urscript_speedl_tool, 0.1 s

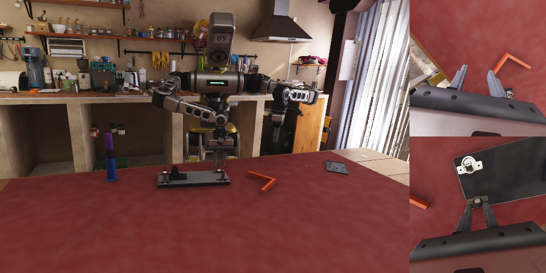R 80 453 1084, 0 100 0, -99 0 -17, 26. L 345 340 1139, 0 100 0, -38 0 -92, 46. Base. Camera 1274, 1 29 96, 100 -3 0

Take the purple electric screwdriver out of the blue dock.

speedl(in_tool([0.006, 0.018, -0.162, 0.00, 0.00, 0.00]), a=5) # right
rq_move(115) # right
speedl(in_tool([0.000, 0.000, 0.000, 0.00, 0.00, 0.00]), a=5) # left
rq_move(148) # left
set_base([0.000, 0.000, 0.00])
